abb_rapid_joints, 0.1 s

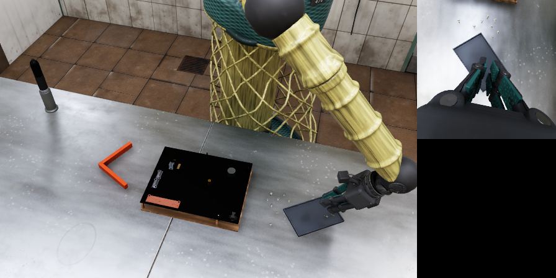R joints 109 27 31 89 122 73 8, 704 -294 837, -43 -26 -86, -52 86 0, 11. Torso joints 700. Base. Camera 1094 -893 1762, -60 33 -73, 48 88 0
MoveAbsJ [109.4,26.6,31.3,89.4,121.9,73.4,7.5], vmax, fine, tool0;
g_MoveTo 10.7;
Set_torso [699.7];
Set_base [0.0,0.0,0.0];

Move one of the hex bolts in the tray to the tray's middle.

MoveAbsJ [107.7,26.2,31.2,88.7,121.3,72.1,7.7], vmax, fine, tool0;
Set_base [-0.1,0.0,0.0];
